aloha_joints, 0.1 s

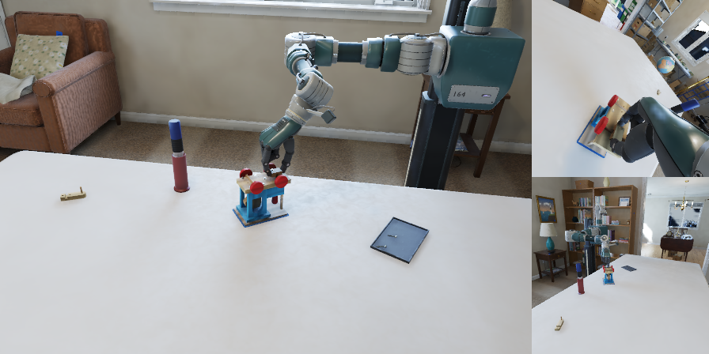R joints 90 92 -94 106 52 -76 76, 455 -531 122, 0 -2 -100, 56 -83 1, 11, tips 15 29 124, 15 65 125, 6 45 63, -10 43 56, -21 42 51. Torso joints 596. Base. Camera 1393 -425 662, -85 -12 -51, -15 99 1
[1.578, 1.603, -1.635, 1.856, 0.911, -1.332, 1.329, 0.12, 0.015, 0.029, 0.124, 0.015, 0.065, 0.125, 0.006, 0.045, 0.063, -0.010, 0.043, 0.056, -0.021, 0.042, 0.051, 0.596, 0.000, 0.000, 0.000]

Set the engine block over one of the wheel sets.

[1.576, 1.603, -1.637, 1.857, 0.909, -1.329, 1.332, 0.00, 0.016, 0.039, 0.121, 0.017, 0.056, 0.123, 0.006, 0.044, 0.063, -0.010, 0.042, 0.056, -0.021, 0.041, 0.051, 0.596, 0.000, 0.000, 0.000]
